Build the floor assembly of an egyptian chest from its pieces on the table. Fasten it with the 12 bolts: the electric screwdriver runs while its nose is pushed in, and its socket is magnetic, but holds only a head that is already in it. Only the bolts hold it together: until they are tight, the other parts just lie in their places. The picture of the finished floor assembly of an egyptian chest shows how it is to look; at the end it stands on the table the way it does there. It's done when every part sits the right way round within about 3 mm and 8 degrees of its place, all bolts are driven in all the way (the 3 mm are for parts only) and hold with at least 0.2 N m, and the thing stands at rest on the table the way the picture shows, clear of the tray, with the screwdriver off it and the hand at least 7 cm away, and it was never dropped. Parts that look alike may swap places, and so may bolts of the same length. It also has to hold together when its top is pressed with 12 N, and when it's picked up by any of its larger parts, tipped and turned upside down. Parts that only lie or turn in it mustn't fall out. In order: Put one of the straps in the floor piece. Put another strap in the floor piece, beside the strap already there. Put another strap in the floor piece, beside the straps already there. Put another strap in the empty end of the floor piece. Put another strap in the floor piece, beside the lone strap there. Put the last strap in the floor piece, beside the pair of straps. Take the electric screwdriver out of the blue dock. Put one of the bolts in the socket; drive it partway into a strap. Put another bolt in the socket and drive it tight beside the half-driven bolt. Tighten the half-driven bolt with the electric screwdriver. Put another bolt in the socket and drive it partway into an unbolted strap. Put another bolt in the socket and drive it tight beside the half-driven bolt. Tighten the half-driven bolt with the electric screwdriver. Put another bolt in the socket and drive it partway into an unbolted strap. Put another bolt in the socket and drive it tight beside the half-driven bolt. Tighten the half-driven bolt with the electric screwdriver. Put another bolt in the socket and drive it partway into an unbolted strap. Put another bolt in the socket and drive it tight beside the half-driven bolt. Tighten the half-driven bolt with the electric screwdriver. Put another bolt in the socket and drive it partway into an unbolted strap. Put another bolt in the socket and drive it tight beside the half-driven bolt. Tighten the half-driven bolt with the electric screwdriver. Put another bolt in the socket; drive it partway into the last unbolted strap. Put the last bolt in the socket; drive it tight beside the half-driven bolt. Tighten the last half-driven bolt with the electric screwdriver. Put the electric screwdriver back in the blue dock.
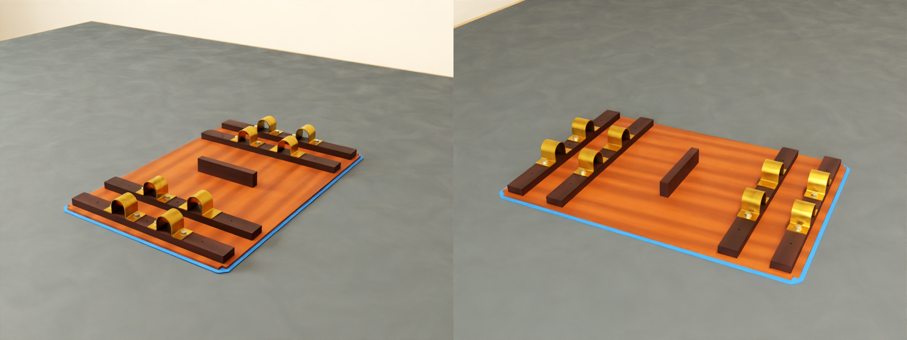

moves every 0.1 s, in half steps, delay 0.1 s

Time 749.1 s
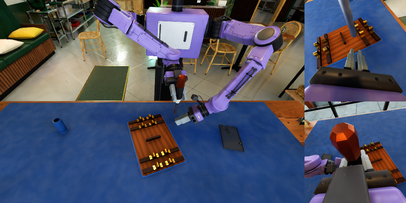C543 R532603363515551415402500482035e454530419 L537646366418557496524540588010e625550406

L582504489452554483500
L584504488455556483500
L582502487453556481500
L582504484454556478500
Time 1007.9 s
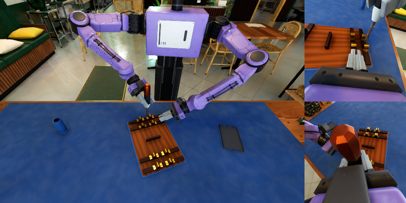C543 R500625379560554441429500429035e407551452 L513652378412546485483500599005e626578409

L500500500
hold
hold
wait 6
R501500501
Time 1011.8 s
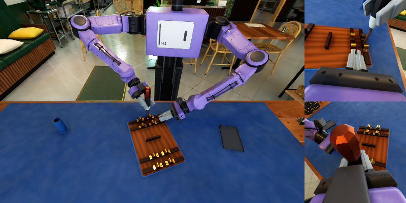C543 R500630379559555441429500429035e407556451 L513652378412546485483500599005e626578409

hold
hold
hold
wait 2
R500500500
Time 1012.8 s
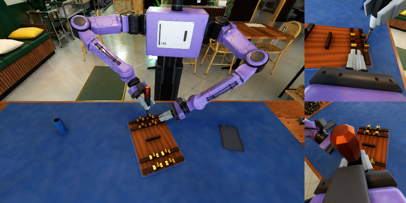C543 R500629379560554440429500429035e407557453 L513652378412546485483500599005e626578409

R500502506
hold
hold
hold
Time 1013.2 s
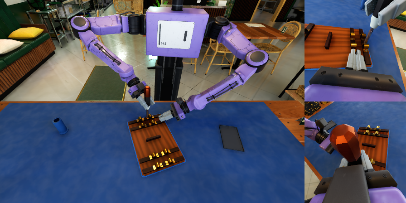C543 R500629379560553440429499429035e406557453 L513652378412546485483500599005e626578409

hold
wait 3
R499504501
R499504499
R500506497 L500502500
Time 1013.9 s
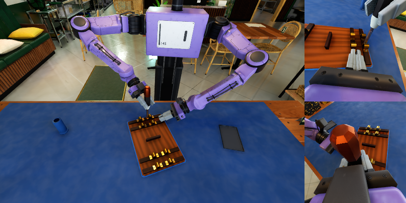C543 R500629379560553440429500429035e406557453 L513652378412546485483500599005e626578409

R500508497 L500506500
R500510500 L500508500
R499512501 L500510500
R499512501 L499510501
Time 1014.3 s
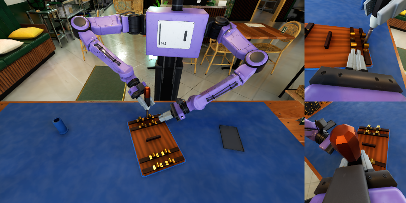C543 R500630379560554440429500429035e407557453 L513654378412546485483500599005e626579409

L499510501
L500508500
L501508499
R500508500
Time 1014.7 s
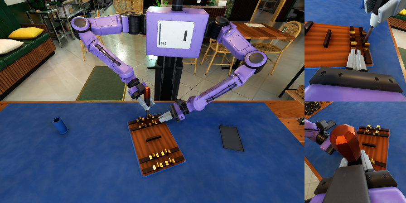C543 R500631379560553440429500429035e407558453 L513655378412546485483500599005e626580410

L500506500
L499508499
hold
hold
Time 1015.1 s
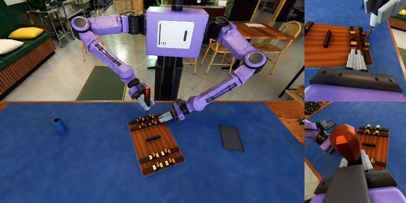C543 R500631379560553440429500429035e407558452 L513655378412545485483500599005e626580410

hold
hold
hold
hold
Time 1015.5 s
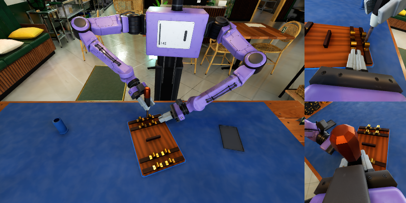C543 R500631379560553440429500429035e407558452 L512655378412545485483500599005e626580410

hold
hold
hold
R500508500
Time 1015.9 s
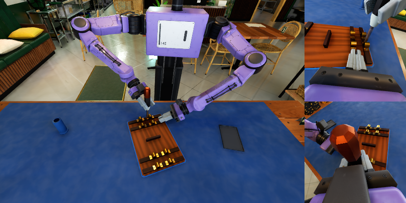C543 R500631379560553440429500429035e407558452 L512655378412545485483500599005e626581410

hold
hold
hold
hold
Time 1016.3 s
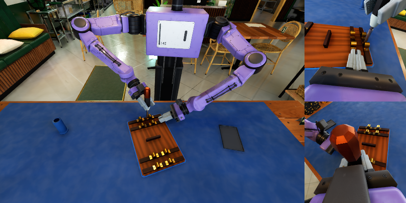C543 R500631379560553440429500429035e407558452 L512655378412545485483500599005e626581410

hold
hold
hold
R500508500
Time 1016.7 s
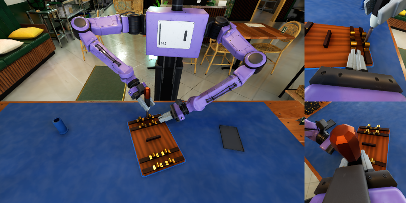C543 R500631379560554440429500429035e407558452 L512655378412545485483500599005e626581410

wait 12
R500506500
R500502500
R500496500
R499488499
R499482499
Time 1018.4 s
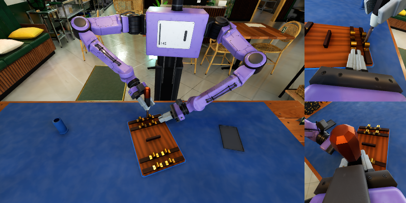C543 R500630379560554440429500429034e407557452 L512655378412545485483500599005e626581410

R499474499
R500466500
R507470501
R517476503
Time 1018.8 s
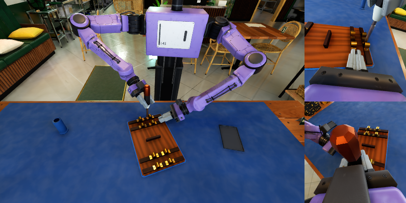C543 R500626379560554441429500429035e407553453 L512655378412545485483500599005e626580410

R530486507
R538494510
R537500512
R531502509
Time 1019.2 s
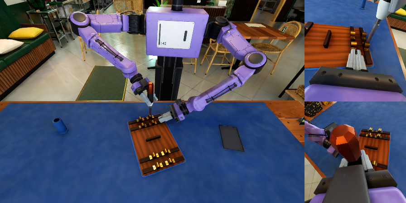C543 R505624381559554441429500429035e409552449 L512655378412545485483500599005e626580410

hold
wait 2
R500500500
hold
hold
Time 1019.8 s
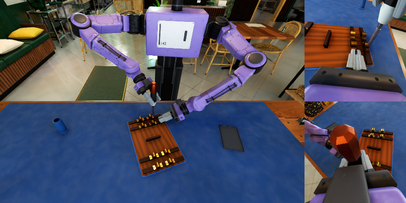C543 R508625381560554441429500429035e410553447 L512655378412545485483500599005e626580410

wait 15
R500500500
R500504500
R500508500500500503500
R500512500
R501512501
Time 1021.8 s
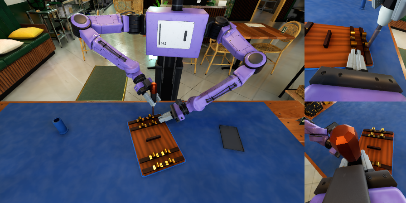C543 R508626381559555441429500429035e410553447 L512655378412545485483500599005e626580410

R501512501
R501508501
R500508500
R500508500
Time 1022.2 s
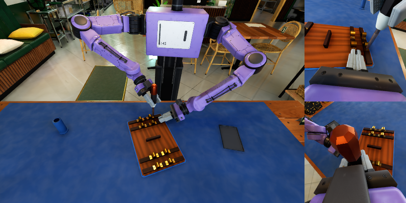C543 R508628382559555441429499429035e410555446 L512655378412545485483500599005e626580410

R500508500
R500506500
R500506500
R500506500
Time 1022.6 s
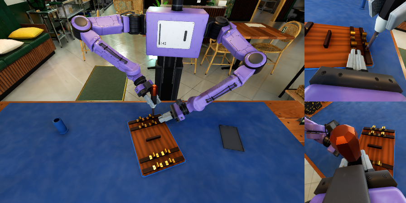C543 R508629382559555441429499429035e410556446 L512655378412545485483500599005e626580410

hold
hold
hold
R499504499
